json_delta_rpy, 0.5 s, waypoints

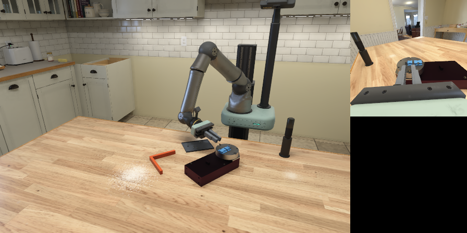R 564 -53 99, 50 85 -19, 86 -51 1, 13. Base. Camera 1518 95 608, -87 -32 -38, -34 94 -2

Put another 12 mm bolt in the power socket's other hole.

{"arm": {"position": {"x": -15.3, "y": -29.3, "z": 4.9}, "rotation": {"roll": -13.3, "pitch": 7.4, "yaw": 23.3}}, "base": {"forward": 0.0, "left": -0.1, "turn_left": 0.0}}
